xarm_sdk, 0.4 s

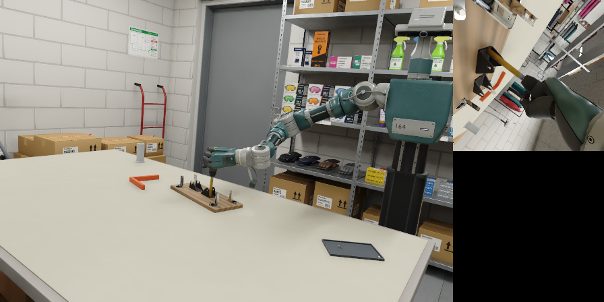R 481 -612 146, -18 -98 -9, 98 -17 -11, 0, tips 35 65 102, 20 39 66, 5 37 66, -10 34 61, -22 32 58. Base. Camera 1482 225 420, -79 -58 -18, -60 79 9
arm.set_servo_cartesian([480.8, -611.6, 146.5, -127.2, 81.8, 132.7])
arm.set_gripper_position(0)
arm.move_thumb(35.0, 64.7, 102.2)
arm.move_index(20.3, 38.8, 66.3)
arm.move_middle(5.4, 37.4, 66.2)
arm.move_ring(-9.9, 33.7, 61.3)
arm.move_little(-22.1, 32.3, 58.2)
base.move(0.0, 0.0, 0.0)

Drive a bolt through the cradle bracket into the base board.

arm.set_servo_cartesian([480.2, -610.9, 142.8, -121.6, 82.0, 138.4])
arm.set_gripper_position(3)
arm.move_thumb(33.9, 64.7, 101.9)
arm.move_index(21.0, 46.8, 57.3)
arm.move_middle(5.2, 45.2, 59.7)
arm.move_ring(-10.3, 42.0, 54.8)
arm.move_little(-22.0, 40.3, 48.7)
